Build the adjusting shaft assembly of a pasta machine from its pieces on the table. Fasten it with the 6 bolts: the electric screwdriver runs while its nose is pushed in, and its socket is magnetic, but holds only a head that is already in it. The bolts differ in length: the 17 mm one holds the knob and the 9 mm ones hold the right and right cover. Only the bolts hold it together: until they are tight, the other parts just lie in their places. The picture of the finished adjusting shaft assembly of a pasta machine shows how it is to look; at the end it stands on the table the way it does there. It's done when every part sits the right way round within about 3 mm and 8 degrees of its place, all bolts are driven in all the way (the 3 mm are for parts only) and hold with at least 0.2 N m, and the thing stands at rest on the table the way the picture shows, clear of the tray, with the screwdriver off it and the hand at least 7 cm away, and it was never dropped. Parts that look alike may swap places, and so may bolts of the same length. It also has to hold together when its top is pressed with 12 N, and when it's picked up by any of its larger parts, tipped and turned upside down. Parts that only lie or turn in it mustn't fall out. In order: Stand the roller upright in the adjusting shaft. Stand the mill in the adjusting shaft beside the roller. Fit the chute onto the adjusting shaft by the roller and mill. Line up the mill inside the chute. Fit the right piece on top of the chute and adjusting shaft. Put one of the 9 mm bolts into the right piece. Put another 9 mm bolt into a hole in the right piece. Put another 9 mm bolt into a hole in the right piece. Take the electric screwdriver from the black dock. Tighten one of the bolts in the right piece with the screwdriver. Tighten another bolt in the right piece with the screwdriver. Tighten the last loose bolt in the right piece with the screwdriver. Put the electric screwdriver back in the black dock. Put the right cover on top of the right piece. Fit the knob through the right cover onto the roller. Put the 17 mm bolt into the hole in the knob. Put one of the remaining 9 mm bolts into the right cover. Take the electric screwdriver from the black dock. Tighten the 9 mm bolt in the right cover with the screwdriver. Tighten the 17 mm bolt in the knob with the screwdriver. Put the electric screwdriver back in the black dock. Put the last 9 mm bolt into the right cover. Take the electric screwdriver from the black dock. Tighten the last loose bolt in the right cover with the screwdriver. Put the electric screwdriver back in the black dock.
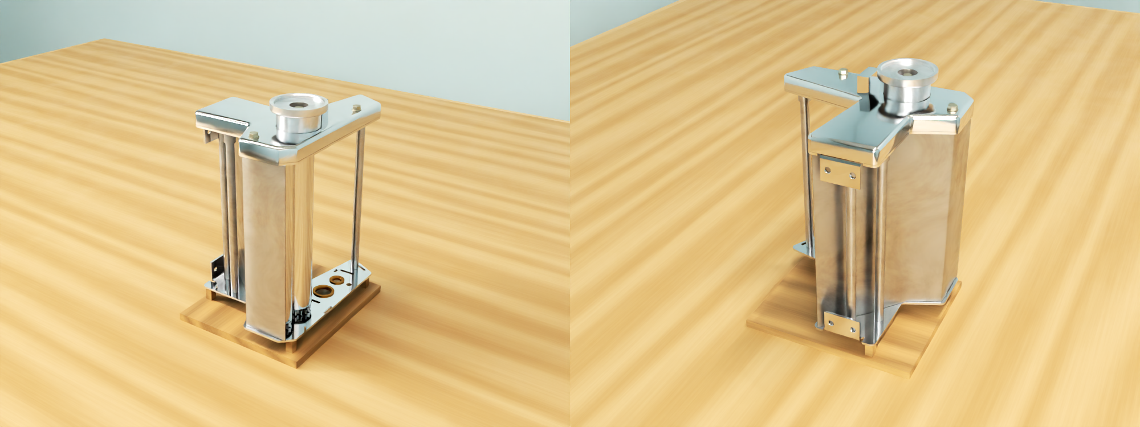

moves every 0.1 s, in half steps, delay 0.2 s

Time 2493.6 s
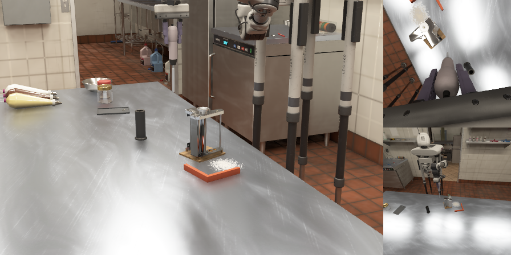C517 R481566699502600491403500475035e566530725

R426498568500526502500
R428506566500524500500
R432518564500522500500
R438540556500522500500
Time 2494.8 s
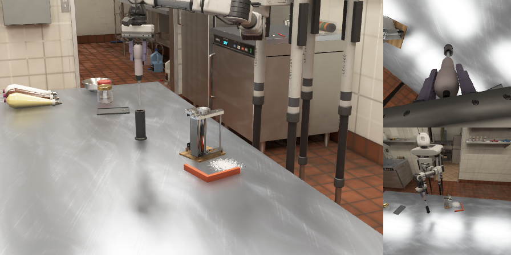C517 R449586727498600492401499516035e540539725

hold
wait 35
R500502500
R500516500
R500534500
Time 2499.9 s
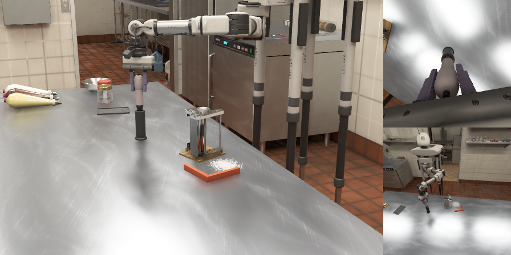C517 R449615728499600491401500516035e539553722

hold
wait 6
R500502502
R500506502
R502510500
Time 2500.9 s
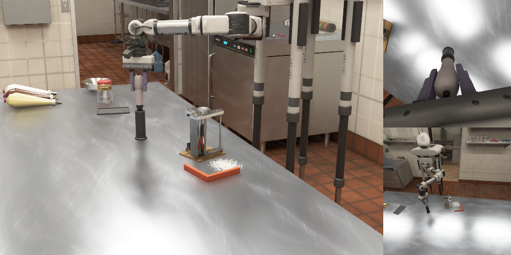C517 R449615728499600491401500516035e539553722

R502510500
R500508498
R498508498
R500508498
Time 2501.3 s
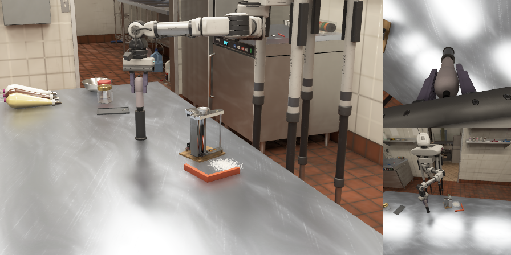C517 R449617728499600491401500516035e540554722

R502508500
R500498500
hold
hold
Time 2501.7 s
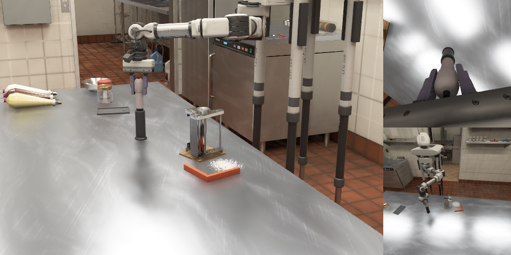C517 R449618728499600491401500516035e539554722

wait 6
R500500500500500500521
hold
hold
hold
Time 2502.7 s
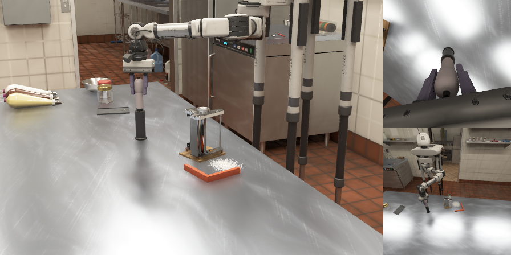C517 R449618728499600491401500516035e539554722

hold
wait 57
R500498500
R500486500
R500470498
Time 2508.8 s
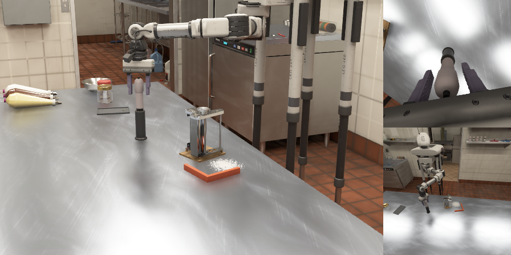C517 R449618728499600491401500516056e539554722

R500456498
R500448500
R498438504500502500500
R496426508500504500503
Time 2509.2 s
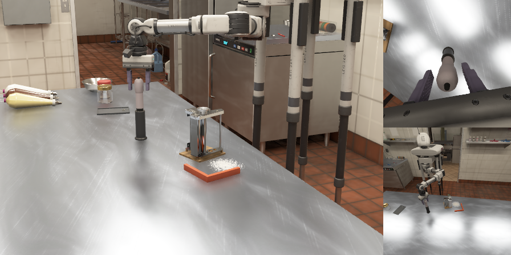C517 R449612727499600491401500516056e540551722

R493426528500508500500
R486434554502510500496
R479458579502512498500
R475480593500514498494
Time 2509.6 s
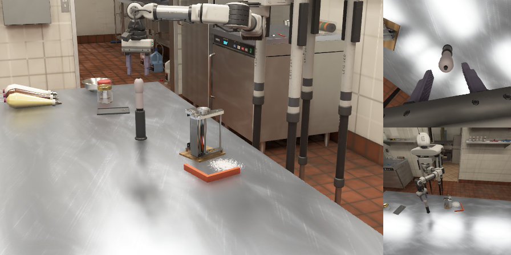C517 R448597730498600491402500519056e539544724

R473494601502518500500
R473498601502518500489
R473502603502518498500
R473504605502520498500
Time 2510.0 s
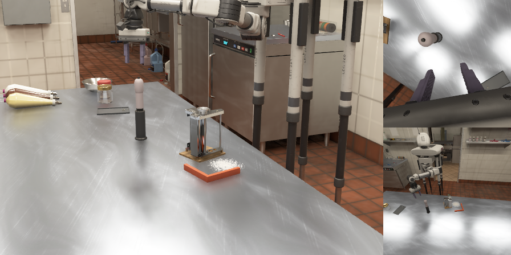C517 R443591749498600492404500530050e531541728

R473504605502522498500
R473502601502522500495
R471502601502522500500
R471502603504522500497
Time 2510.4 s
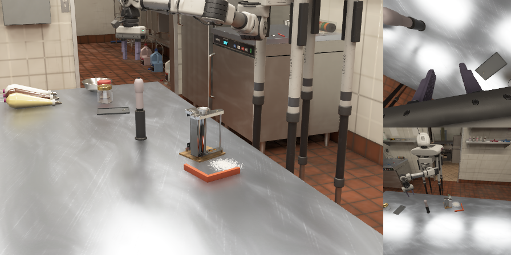C517 R437592772498600493410501543047e518540734

R471502603504522498500
R473504601502522498497
R475522595502522500500
R479546587502522500500
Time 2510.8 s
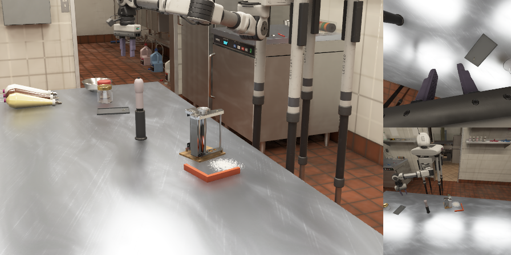C517 R431592794498600496418501558039e506541744

R482570569502522500500
R488586552502520500495
R491596538502520500500
R493600532504520500500
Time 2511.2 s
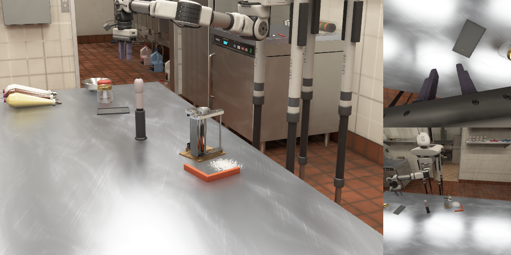C517 R426601812499600497429501570036e495546754

R491600528504520498500
R491598528502518498496
R491600528500516500500
R491602528502514502500
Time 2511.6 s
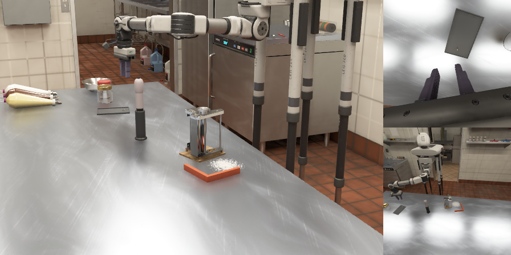C517 R425623820500600499440501580031e490557758

R491596526502512500500
R493586522500510500500
R497566516500506500500
R500548508
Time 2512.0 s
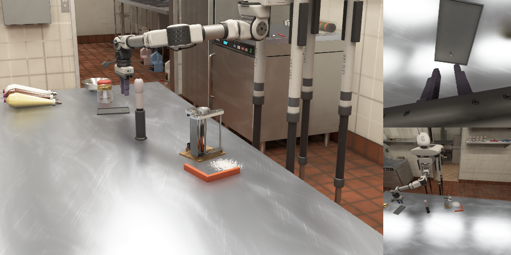C517 R423644826500600500449500586027e486569763

R500526504502502502500
hold
R500500498500500500500
hold
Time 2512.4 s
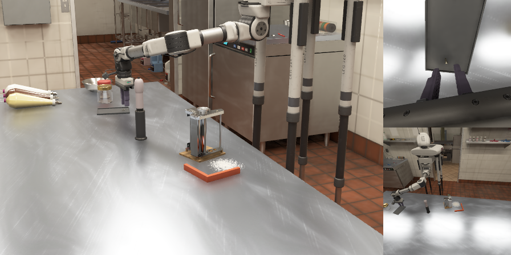C517 R422655828500600500452500588027e485575766

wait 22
R498500500500500500490
R498508500
R498518498500498500483
R498522498
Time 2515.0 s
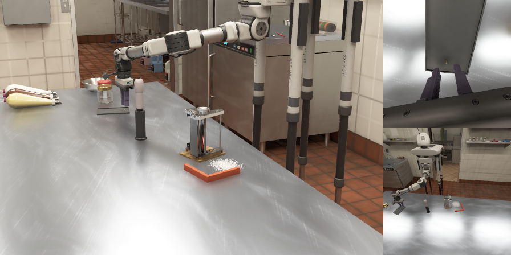C517 R422655828500600500452500588027e485575766

R496520498
R498514498
hold
hold
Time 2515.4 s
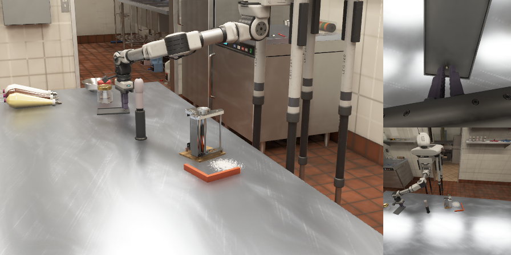C517 R421659828500600500451500587010e485577767

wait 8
R498502500
R498504500500498500500
R498506500
R500508502
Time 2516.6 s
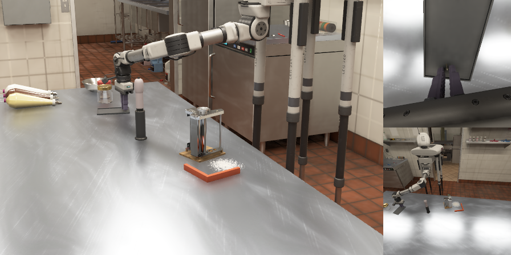C517 R421660827500600500451500587010e485577767

R500508502
R500506502
R500500500
hold
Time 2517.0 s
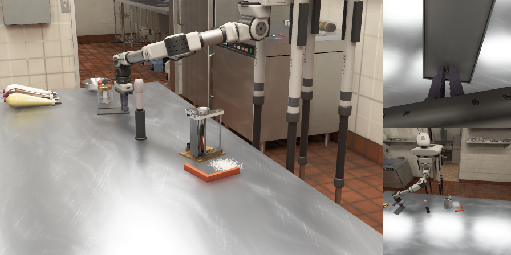C517 R421661827500600500451500587010e484578768

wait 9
R500502500
hold
hold
hold
hold
hold
hold
hold
R500502500500500500490
hold
hold
hold
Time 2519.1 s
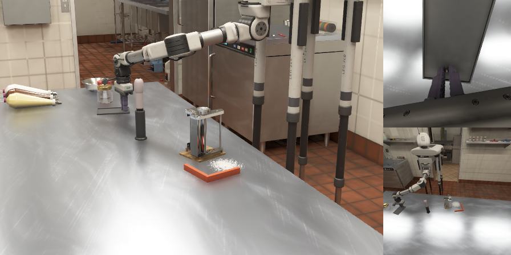C517 R421661827500600500451500587010e484578768

hold
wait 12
R500502500500510500500
R498500500500522500500
R498500500500528500500
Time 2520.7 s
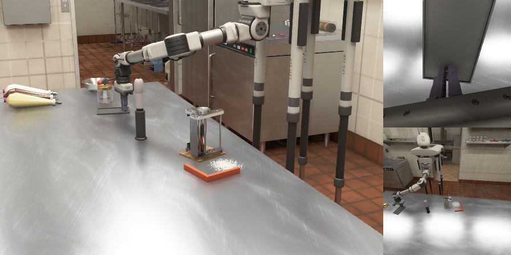C517 R421661827500600500451500587006e484578768

R498498500500530500500
R498498502500530500500
R498500502500528500500
R498500500500528502500
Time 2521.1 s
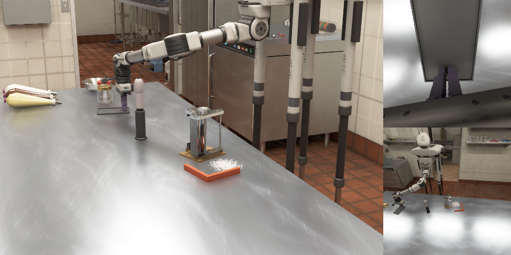C517 R421661827500600500468500595006e484578768

R498500498500528502515
R498500498500520500504
hold
hold
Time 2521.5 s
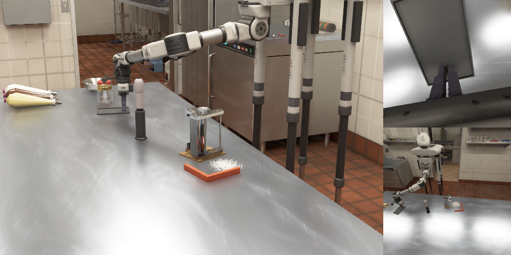C517 R420661828499600500489500599006e484577768

hold
hold
hold
hold
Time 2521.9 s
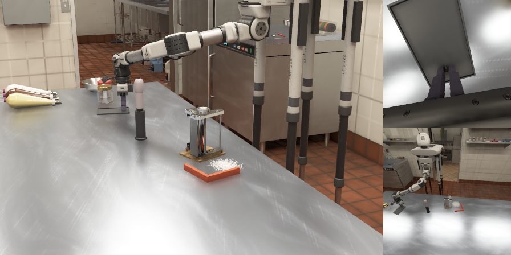C517 R420661827499600500492500600010e484577768

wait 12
R500500500500500500506
R502488500
R504476500500500500516
R506470500
R506476502
R504486502
